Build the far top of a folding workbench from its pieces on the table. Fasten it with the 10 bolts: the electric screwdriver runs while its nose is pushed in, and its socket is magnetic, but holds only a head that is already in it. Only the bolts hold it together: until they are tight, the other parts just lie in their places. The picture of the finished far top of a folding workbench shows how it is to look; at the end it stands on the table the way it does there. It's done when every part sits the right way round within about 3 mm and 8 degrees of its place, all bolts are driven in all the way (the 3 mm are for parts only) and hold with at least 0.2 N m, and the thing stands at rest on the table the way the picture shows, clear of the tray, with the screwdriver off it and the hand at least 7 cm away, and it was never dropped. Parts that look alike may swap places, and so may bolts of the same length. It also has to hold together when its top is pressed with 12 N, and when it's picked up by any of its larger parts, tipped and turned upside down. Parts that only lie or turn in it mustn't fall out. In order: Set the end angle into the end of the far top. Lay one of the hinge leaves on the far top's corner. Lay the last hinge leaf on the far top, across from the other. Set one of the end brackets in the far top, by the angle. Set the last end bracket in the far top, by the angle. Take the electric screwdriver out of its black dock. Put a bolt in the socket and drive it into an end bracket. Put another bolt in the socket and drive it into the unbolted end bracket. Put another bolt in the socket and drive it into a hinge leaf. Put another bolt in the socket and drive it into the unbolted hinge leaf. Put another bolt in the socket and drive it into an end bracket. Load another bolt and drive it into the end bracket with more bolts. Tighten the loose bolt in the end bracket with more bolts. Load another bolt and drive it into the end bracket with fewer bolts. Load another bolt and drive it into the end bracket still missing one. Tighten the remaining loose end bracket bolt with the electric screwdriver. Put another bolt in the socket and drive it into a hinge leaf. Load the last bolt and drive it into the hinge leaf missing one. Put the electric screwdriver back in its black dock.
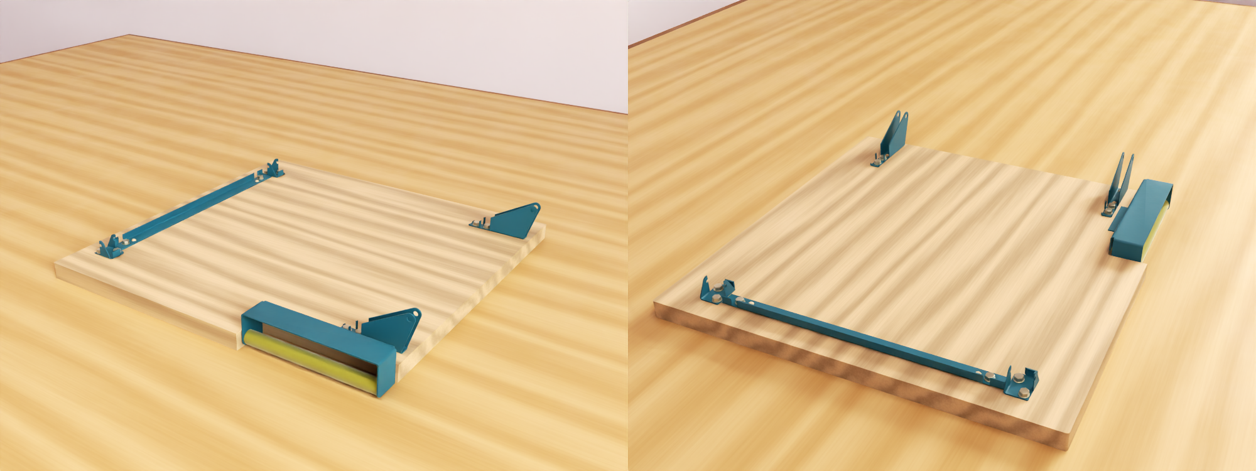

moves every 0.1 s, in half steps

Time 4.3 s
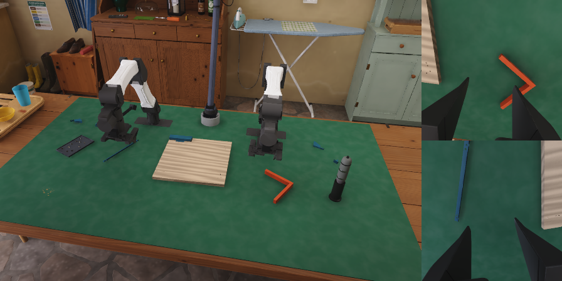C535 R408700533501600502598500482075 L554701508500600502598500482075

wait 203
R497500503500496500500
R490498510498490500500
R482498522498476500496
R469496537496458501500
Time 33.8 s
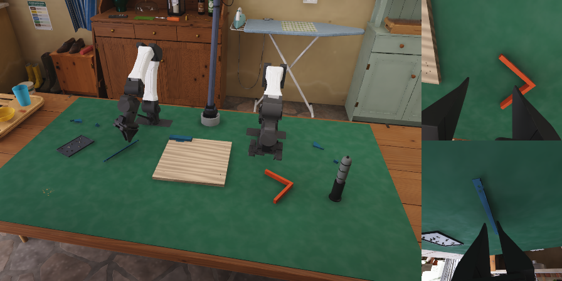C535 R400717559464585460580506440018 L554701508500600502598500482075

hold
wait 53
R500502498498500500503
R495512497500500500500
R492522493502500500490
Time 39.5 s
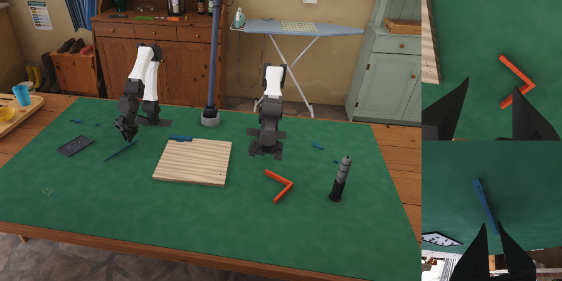C535 R400718558464584460580505440021 L554701508500600502598500482075

R488532490
R487538488
R490536492
R495530495500500500500
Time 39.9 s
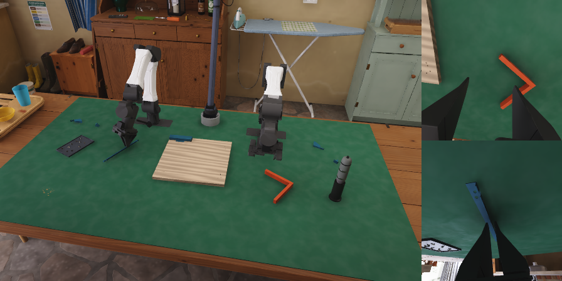C535 R398723557464585461579506440011 L554701508500600502598500482075

R496520499
R498514500
R498512500500500500503
R498512502500500500489
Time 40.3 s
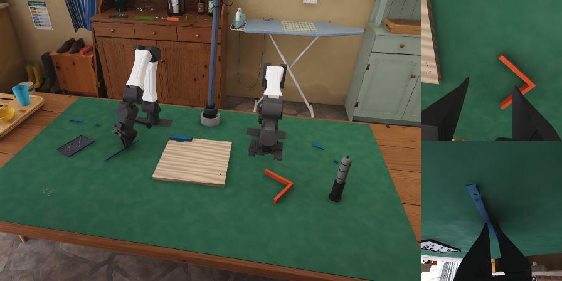C535 R398724556464584461580506440012 L554701508500600502598500482075

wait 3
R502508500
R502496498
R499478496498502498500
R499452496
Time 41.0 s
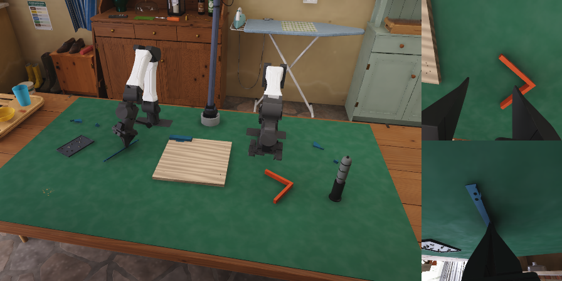C535 R398723557464585461580506440000 L554701508500600502598500482075

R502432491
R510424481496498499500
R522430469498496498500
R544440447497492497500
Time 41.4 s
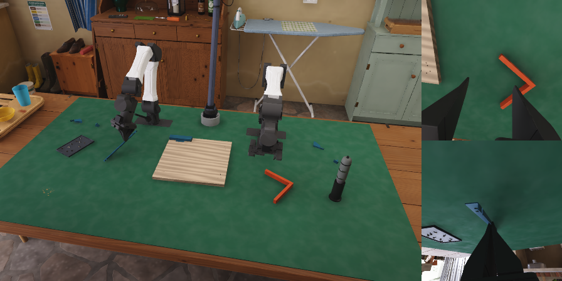C535 R399713554464585460580505440002 L554701508500600502598500482075

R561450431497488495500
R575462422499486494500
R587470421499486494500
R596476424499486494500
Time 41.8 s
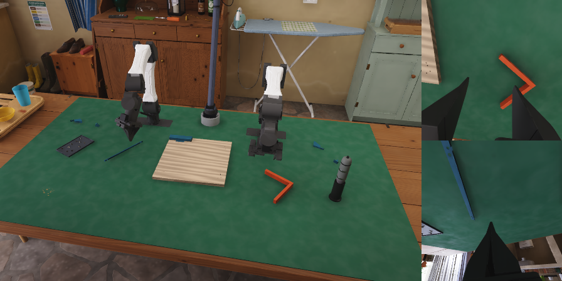C535 R411705542470585456584502446000 L554701508500600502598500482075

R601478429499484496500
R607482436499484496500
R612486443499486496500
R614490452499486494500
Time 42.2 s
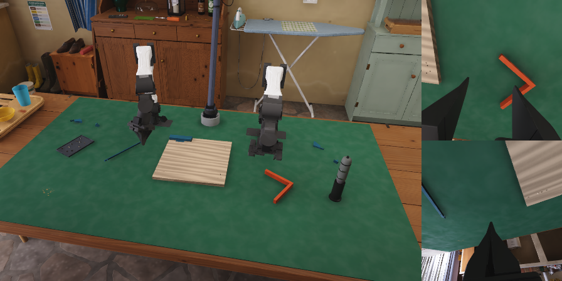C535 R429702530477585453589498454000 L554701508500600502598500482075

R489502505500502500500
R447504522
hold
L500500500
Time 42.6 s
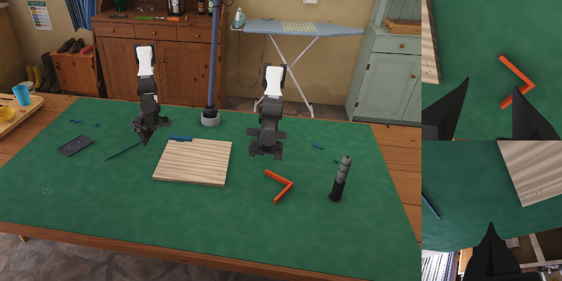C535 R428702530477585452589498454000 L554701508500600502598500482075

R495500505
hold
hold
hold
L500500500
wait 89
R499500504500498502514
R490500508505492503508
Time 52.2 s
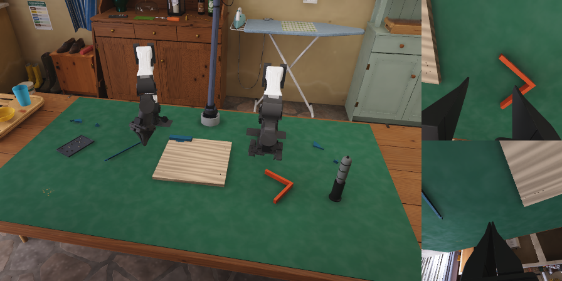C535 R428702530477585453589498454013 L554701508500600502598500482075

R474500514512486508506
R457500528523468513500
R439496538534452517526
R426496545543436517500
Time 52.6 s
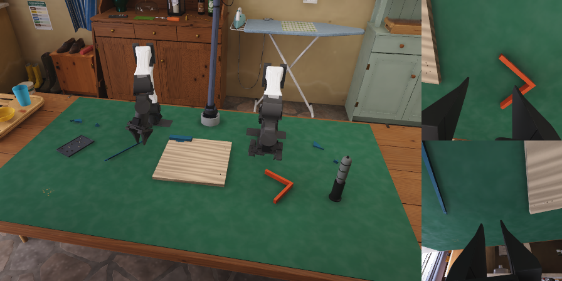C535 R422702534478589459595509469032 L554701508500600502598500482075

R420498548548428514515
R421498550549424510500
R423496550548422504513
R428494546542420497500
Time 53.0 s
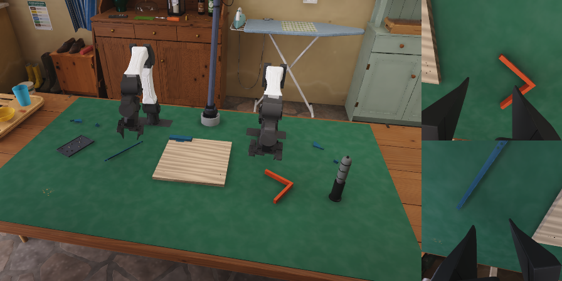C535 R408702543485596478597519516060 L554701508500600502598500482075

R434494543539422489505
R447496536530432487500
R460498525522450487500
R477498515512468491500
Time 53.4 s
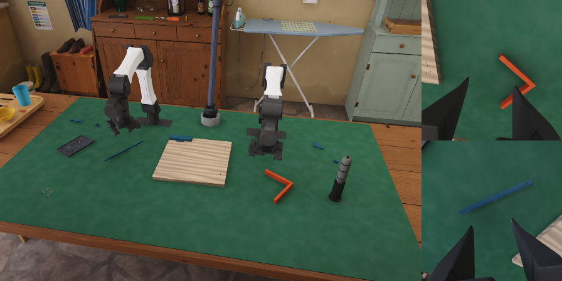C535 R398701549497600494582506557065 L554701508500600502598500482075

hold
R496500501
hold
hold
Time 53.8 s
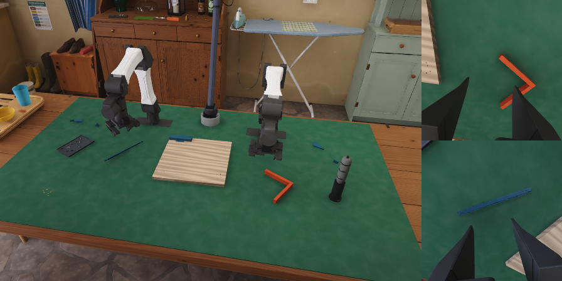C535 R397701550499600496578503562065 L554701508500600502598500482075

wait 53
R500500500500502500497
R503502503497512503500
R504506509493526508492
R508514517487546513500
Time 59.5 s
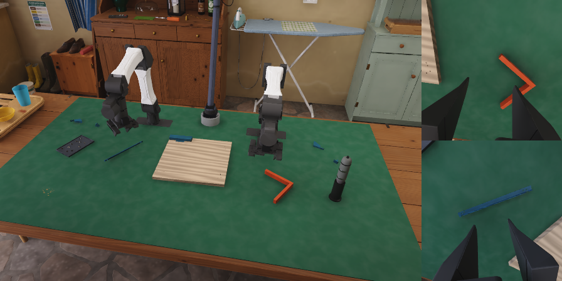C535 R397702551497600495582505557054 L554701508500600502598500482075

R513520522481562514492
R517526523473574516500
R517530523468580513491
R519534520466582512500
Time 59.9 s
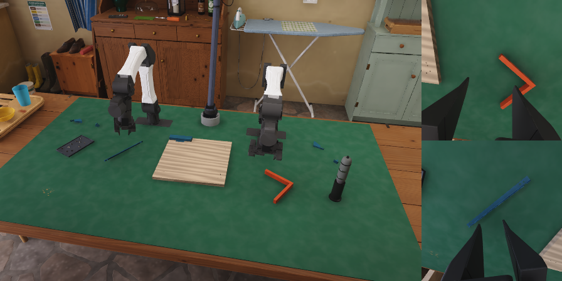C535 R400706554484598485597519519037 L554701508500600502598500482075

R518536517463582508492
R517536513458580505500
R514534509455578502492
R513532505455576500500
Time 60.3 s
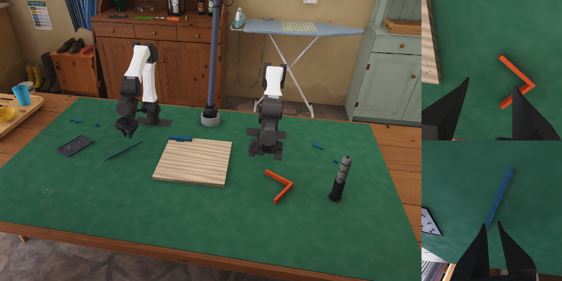C535 R403712557471592474592520467021 L554701508500600502598500482075

R512530499456570497497
R508526498463556498500
R506518499473538498500
R502510498484522500500
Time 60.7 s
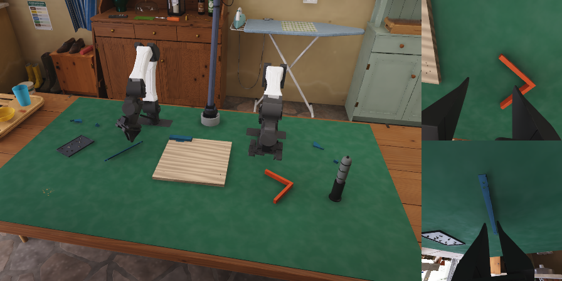C535 R404716557461586466574507434018 L554701508500600502598500482075

hold
hold
hold
hold
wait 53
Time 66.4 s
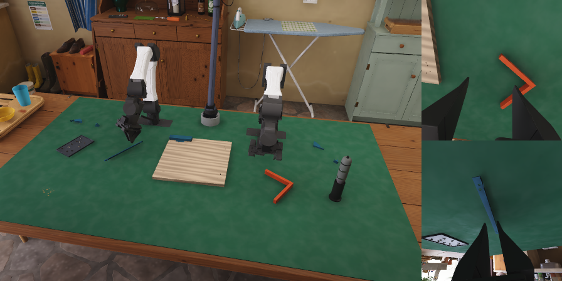C535 R404717557460585465572505430018 L554701508500600502598500482075

R498506500500500500503
R494514499
R493526495502500498490
R488536490
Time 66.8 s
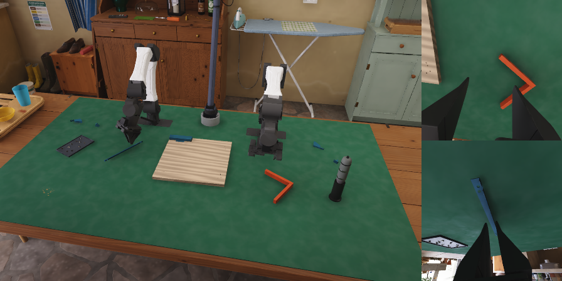C535 R403719556460585465572505430011 L554701508500600502598500482075

R488540490502500498495
R490536494
R495528497
R498520500
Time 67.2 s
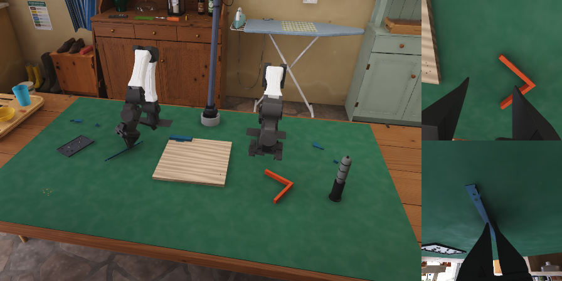C535 R402724555461585465572505430009 L554701508500600502598500482075

hold
hold
R498510502500500500491
hold
R501512504502500500500
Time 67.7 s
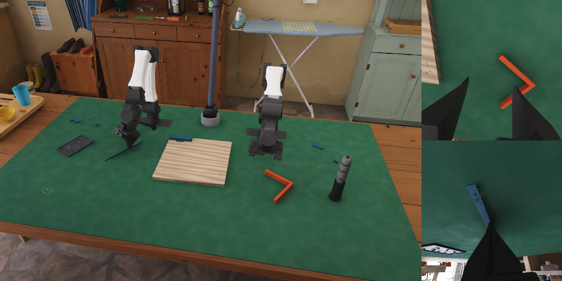C535 R402724555461585465572504430000 L554701508500600502598500482075

hold
R498502502
R498488500500500500500
R500466498
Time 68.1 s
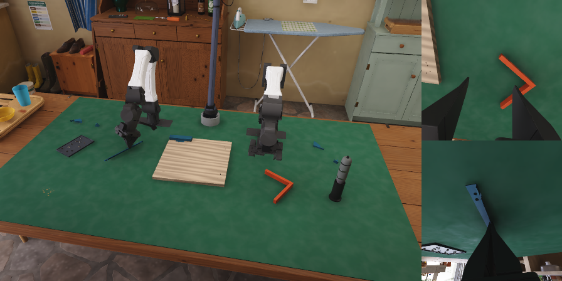C535 R402724555461585465572505431000 L554701508500600502598500482075

R498442498498500500500
R502426489496500501500
R515424476496496501500
R532434460498492498500
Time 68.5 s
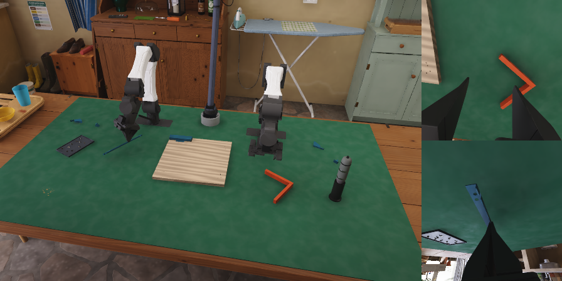C535 R404713553461585464573504431000 L554701508500600502598500482075

R554446439498486498500
R574460426497484497500
R589468419497482497500
R598472423497480497500
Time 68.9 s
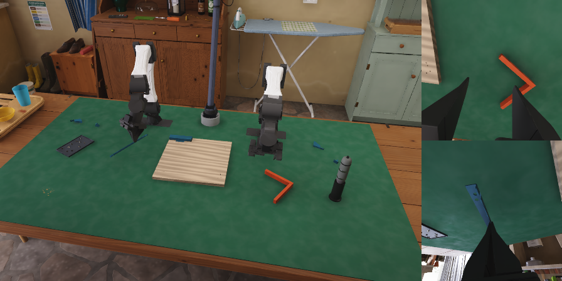C535 R416706541467585459579501439000 L554701508500600502598500482075

R603474428495480495500
R609478435497480495500
R614484442497482497500
R620488449497482497500
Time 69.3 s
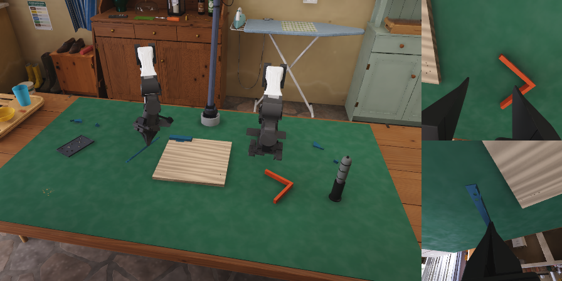C535 R435703530475585454586498448000 L554701508500600502598500482075

R624490458497482497500
R624494467497482495500
R627496474497482495500
R627500482499482496500
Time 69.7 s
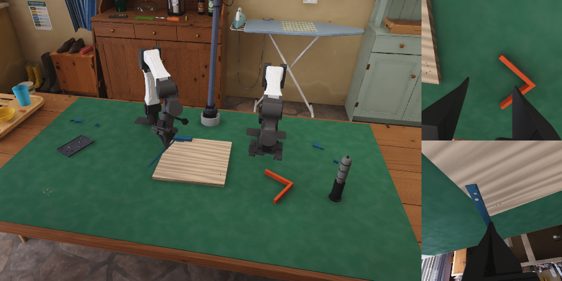C535 R457702524483585450590494458000 L554701508500600502598500482075

R629502490499482496500
R630504496499484496500
R630504504499484496500
R630506513499484496500
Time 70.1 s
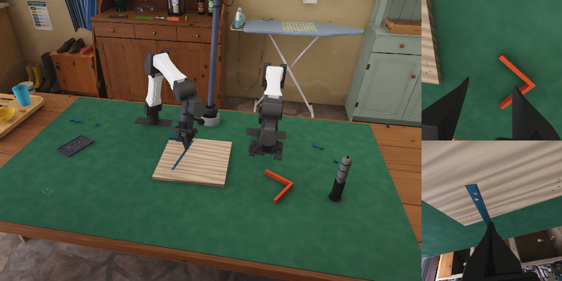C535 R479702524490585449594491467000 L554701508500600502598500482075

R629508519499484496500
R627512527499484496500
R626514534499484496500
R620516541499484496500
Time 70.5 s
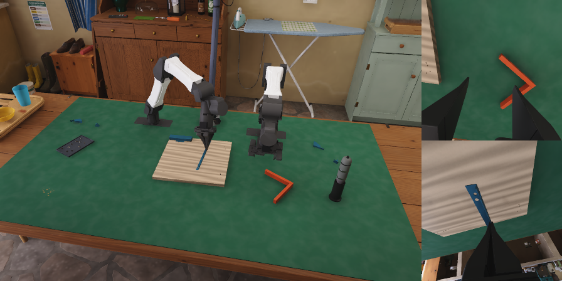C535 R501704528498585448596488476000 L554701508500600502598500482075

R614518545499486496500
R595526543499488496500
R571538534500490498500
R544548521
